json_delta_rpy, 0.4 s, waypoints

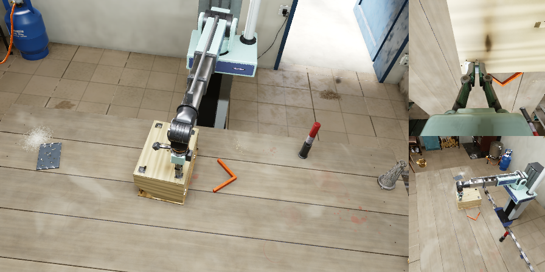R 766 -82 187, 0 -1 -100, -100 10 0, 7. Base. Camera 1575 2 1339, -66 0 -75, -9 99 8

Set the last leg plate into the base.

{"arm": {"position": {"x": -0.1, "y": -0.8, "z": -5.5}, "rotation": {"roll": 0.0, "pitch": -0.1, "yaw": 0.0}, "grip": 0.00}}
